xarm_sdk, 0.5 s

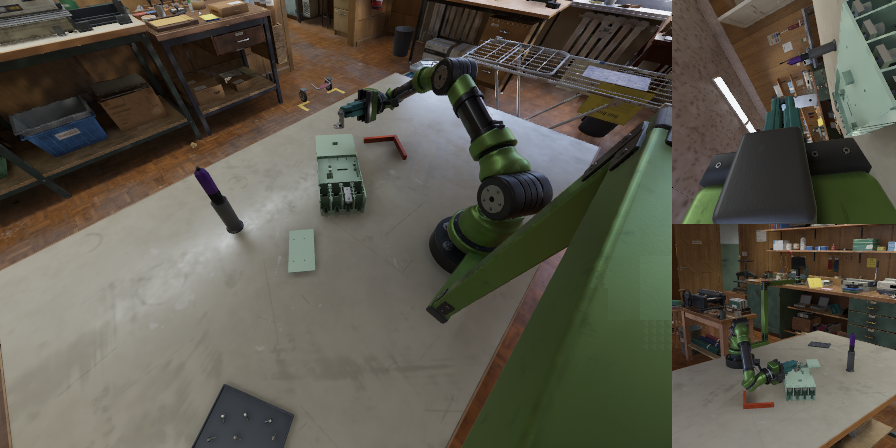R 504 -68 166, 10 99 12, -18 14 -97, 7. Camera 31 449 536, 41 -41 -81, -71 -71 0
arm.set_servo_cartesian([504.3, -67.6, 165.5, -82.9, 10.9, -4.7])
arm.set_gripper_position(60)

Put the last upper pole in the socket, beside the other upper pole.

arm.set_servo_cartesian([543.9, -47.1, 196.0, -76.0, 28.7, -9.0])
arm.set_gripper_position(3)
